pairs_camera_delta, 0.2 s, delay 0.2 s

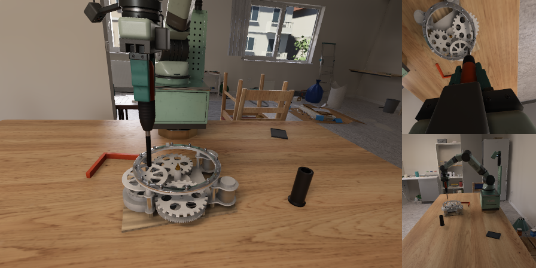R -109 -81 397, -6 91 40, -1 40 -91, 33. Camera 1158, 6 -92 -40

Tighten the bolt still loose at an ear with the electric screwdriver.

position x=+3 y=+27 z=-9 rotation rx=-0.3 ry=-0.1 rz=+0.0 grip=-33
